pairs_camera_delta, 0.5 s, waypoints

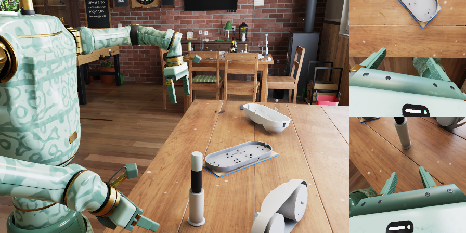R -71 244 711, 57 51 64, 63 23 -74, 58. L 22 -80 1158, 16 94 30, -45 34 -83, 110. Base. Camera 542, -2 -95 -32

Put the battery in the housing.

R: position x=+0 y=-1 z=+1 | L: position x=+0 y=+0 z=+1 rotation rx=-0.1 ry=+0.0 rz=+0.0 | base forward=-13 left=-63 turn_left=-8.2
